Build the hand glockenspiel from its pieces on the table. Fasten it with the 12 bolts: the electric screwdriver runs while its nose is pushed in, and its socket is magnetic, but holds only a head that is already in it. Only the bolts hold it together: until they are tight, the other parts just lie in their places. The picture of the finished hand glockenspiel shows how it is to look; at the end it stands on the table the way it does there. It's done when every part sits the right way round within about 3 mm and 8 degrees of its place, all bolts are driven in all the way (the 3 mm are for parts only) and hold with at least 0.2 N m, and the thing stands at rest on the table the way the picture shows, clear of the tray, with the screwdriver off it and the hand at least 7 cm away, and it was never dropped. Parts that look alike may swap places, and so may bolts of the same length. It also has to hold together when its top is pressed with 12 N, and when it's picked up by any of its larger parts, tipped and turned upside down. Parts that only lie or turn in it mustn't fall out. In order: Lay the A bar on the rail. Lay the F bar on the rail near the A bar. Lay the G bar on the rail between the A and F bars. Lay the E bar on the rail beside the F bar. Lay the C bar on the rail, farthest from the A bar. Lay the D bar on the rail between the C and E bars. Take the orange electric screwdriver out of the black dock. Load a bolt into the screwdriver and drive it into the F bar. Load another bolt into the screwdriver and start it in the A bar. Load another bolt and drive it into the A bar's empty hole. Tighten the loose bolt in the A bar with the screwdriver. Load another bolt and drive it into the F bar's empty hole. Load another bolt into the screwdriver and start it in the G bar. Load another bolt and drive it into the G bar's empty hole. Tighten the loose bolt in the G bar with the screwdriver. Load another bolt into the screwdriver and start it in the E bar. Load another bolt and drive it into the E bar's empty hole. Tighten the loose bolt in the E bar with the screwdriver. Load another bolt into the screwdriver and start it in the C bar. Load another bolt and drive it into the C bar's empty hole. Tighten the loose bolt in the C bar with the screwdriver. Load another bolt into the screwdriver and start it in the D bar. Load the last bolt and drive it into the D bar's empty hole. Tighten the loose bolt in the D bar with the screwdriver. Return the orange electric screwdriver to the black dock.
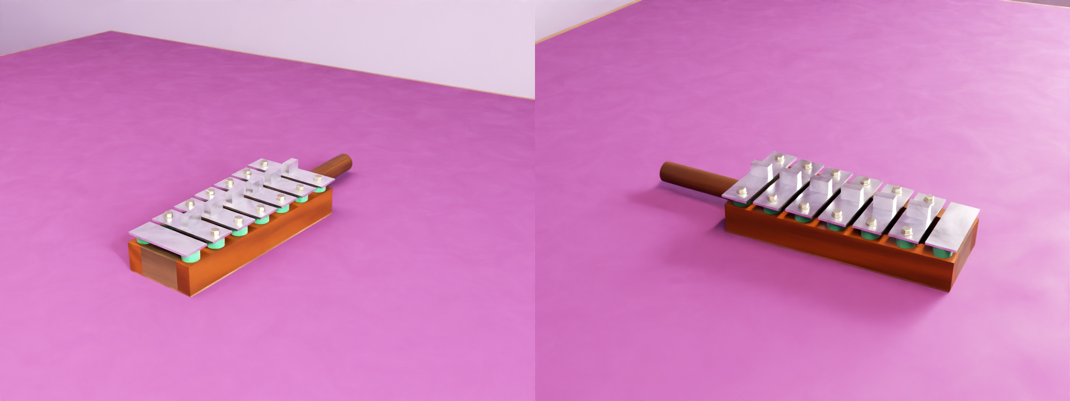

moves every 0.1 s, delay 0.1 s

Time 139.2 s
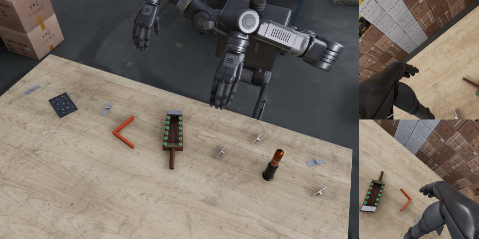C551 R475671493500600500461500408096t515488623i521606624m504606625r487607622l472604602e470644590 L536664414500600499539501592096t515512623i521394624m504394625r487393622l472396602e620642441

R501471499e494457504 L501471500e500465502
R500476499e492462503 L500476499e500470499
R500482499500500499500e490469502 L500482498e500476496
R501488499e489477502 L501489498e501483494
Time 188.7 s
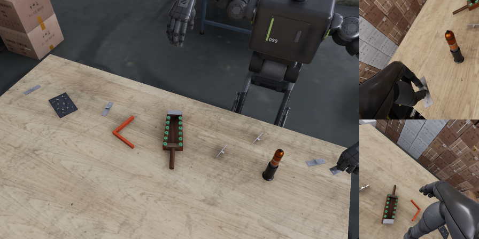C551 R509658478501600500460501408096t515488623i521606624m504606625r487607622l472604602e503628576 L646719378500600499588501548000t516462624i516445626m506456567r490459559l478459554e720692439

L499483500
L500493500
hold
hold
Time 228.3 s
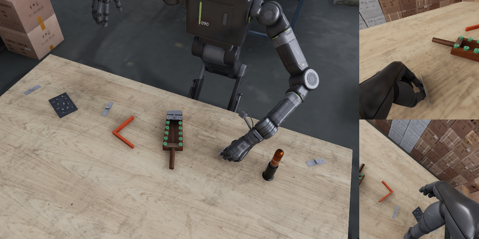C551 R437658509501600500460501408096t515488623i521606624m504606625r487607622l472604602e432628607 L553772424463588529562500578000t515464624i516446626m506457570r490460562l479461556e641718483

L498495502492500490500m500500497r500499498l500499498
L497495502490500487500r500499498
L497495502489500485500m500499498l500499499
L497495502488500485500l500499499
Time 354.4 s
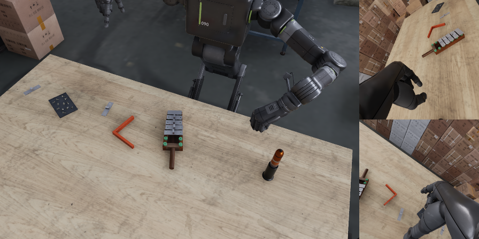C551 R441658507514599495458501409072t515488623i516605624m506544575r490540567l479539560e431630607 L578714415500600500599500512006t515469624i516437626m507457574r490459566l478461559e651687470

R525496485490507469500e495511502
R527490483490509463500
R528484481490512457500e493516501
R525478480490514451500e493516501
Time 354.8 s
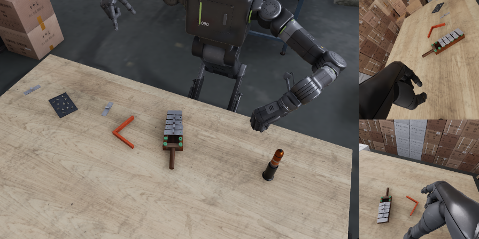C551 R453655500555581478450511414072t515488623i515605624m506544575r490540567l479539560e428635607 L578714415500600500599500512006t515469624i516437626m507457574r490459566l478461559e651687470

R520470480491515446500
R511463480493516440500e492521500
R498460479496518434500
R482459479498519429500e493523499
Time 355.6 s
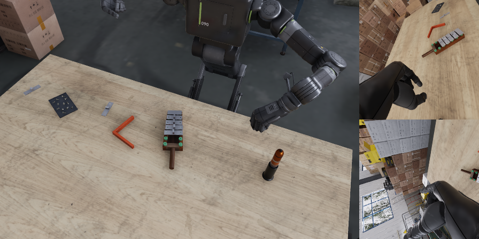C551 R445624481546439435499573431072t515488623i515605624m506544575r490540567l479539560e422653606 L578714415500600500599500512006t515469624i516437626m507457574r490459566l478461559e651687470

R428529486508517415500
R431550489509517415500
R439572493510518414500
R455588498511518417500
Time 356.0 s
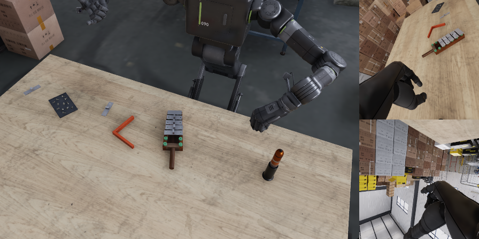C551 R409644476442459429562535430072t515488623i515605624m506544575r490540567l479539560e420663604 L578714415500600500599500512006t515469624i516437626m507457574r490459566l478461559e651687470

R473597502512519420500
R489597508513521425500e498529490
R496581512513523435500
R496555514510524449500
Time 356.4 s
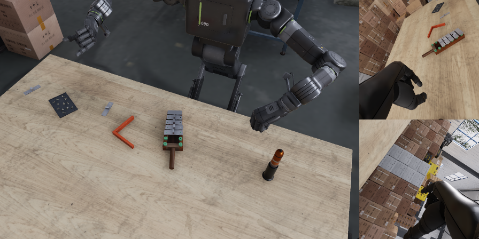C551 R401685479426547451547484413072t515488623i515605624m506544575r490540567l479539560e419675600 L578714415500600500599500512006t515469624i516437626m507457574r490459566l478461559e651687470

R496535513508524458500
R499527512507522462500
R504523511507520465500
R509519510507518469500
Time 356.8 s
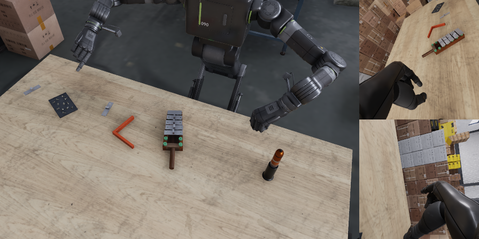C551 R401698484449582475511477403072t515488623i515605624m506544575r490540567l479539560e419684595 L578714415500600500599500512006t515469624i516437626m507457574r490459566l478461559e651687470

R512516509508515472500
R515513508508513475500e501514484
R515510506507510479500
R514507505506508483500
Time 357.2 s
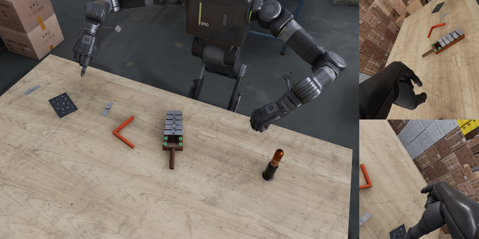C551 R407705488481598491484488402072t515488623i515606624m506544575r490540567l479539560e419689589 L578714415500600500599500512006t515469624i516437626m507457574r490459566l478461559e651687470

R511506505506507486500e501508490
R509503504504505490500
R506501503503503494500
R504500502502502497500
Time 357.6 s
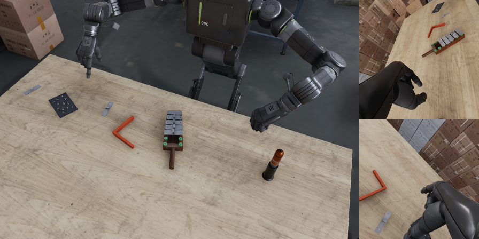C551 R412708490499600500474499403072t515488623i515606624m506544575r490540567l479539560e420691586 L578714415500600500599500512006t515469624i516437626m507457574r490459566l478461559e651687470

hold
hold
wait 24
R500500500
R500504501
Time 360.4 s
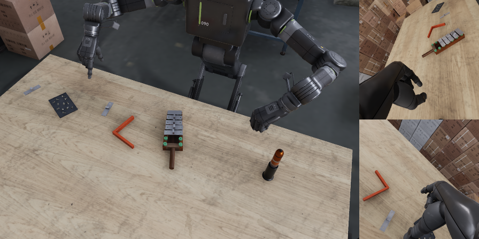C551 R413708490500600500473500404072t515488623i515606624m506544575r490540567l479539560e420691586 L578714415500600500599500512006t515469624i516437626m507457574r490459566l478461559e651687470

R501511501t500503501i500498501
R501521501t500508501i500492501
R501531501t500511501i500489501
R501542501t500512501i500488501
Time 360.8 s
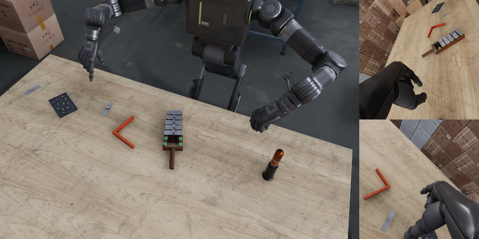C551 R413716491500600501473501404060t515495624i516597625m506544575r490540567l479539560e421693588 L578714415500600500599500512006t515469624i516437626m507457574r490459566l478461559e651687470

R501549501t500512500i500488500
R500552501t500512500i500487500
R501554501499499500500t500511500i500488500
R500553500t500512500i500488500
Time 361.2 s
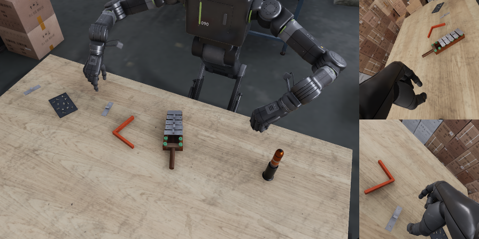C551 R413737491501600500474500404038t515510625i516582625m506544575r490540567l479539560e424699592 L578714415500600500599500512006t515469624i516437626m507457574r490459566l478461559e651687470

R499552500500500500500t500510500i500488500
R499549501t500509500i500488500
R500545501t500509500i500489500
R500536501t500510500i499495500
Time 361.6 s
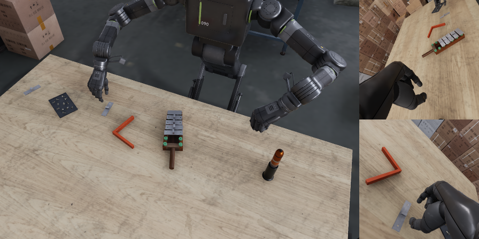C551 R413758491501600500474501404019t515521625i516568626m506544574r490540567l479539560e428707592 L578714415500600500599500512006t515469624i516437626m507457574r490459566l478461559e651687470

R500528501t500500499
R500517500t500511497i501487496m500500498r500500498l500500499
R500510499t502524492i504473490m500500497r500500497l500500497
R500503499t504537485i507464482m500500497l501500497
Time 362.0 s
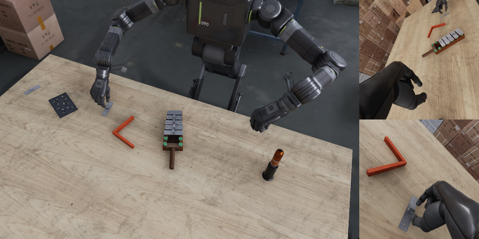C551 R413766491501600500474500404000t515534622i517553622m506544573r490540565l479539559e430711591 L578714415500600500599500512006t515469624i516437626m507457574r490459566l478461559e651687470

Rt504531485i506474484m500500497r500500497
Rt499491503i497516505m500500502r500500502l500500502
Rt500490504m500500502l500500502
Rr500500502
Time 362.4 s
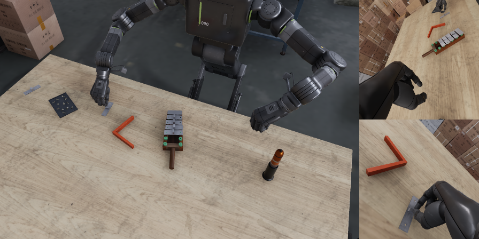C551 R413767491501600500474500404000t515535623i516557624m506544573r490540565l479539559e430711591 L578714415500600500599500512006t515469624i516437626m507457574r490459566l478461559e651687470

Rm500500501r500500501l500500501
Rm500500501
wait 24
Rt500499500i500501501
Rt500496500i500504501
Ri500504500
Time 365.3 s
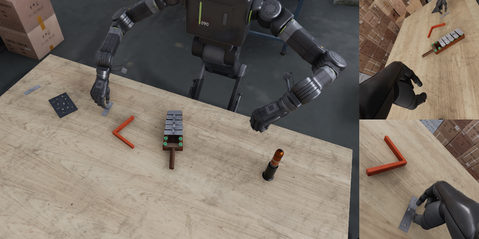C551 R413767491501600500474500404010t515529625i515565626m506544574r490540566l479539560e430711591 L578714415500600500599500512006t515469624i516437626m507457574r490459566l478461559e651687470

hold
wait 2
Rt500503500i500499500
hold
Rt501511497i501491498m500500499r500500499l500501499
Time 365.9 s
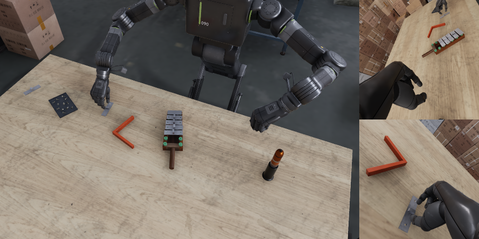C551 R413767491501600500474500404014t515527625i515567625m506544574r490540566l479539560e430711591 L578714415500600500599500512006t515469624i516437626m507457574r490459566l478461559e651687470

Rt502520494i503482495m500500497r500500497l501500498
Rt503527489i504474490l501500497
Rt502520492i503481492m500500497r500500497l501500497
Rt499487504i498511504m500500502r500500502l500500502
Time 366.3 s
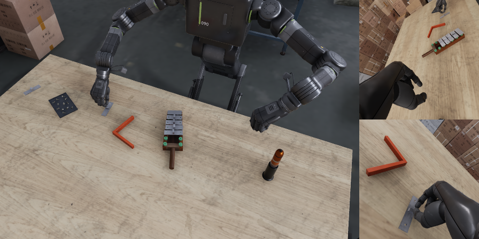C551 R413767491501600500474500404000t516543620i517553622m506544571r491540563l479539557e430711591 L578714415500600500599500512006t515469624i516437626m507457574r490459566l478461559e651687470

Ri498511504r500500502
hold
Rm500500501r499500501
hold
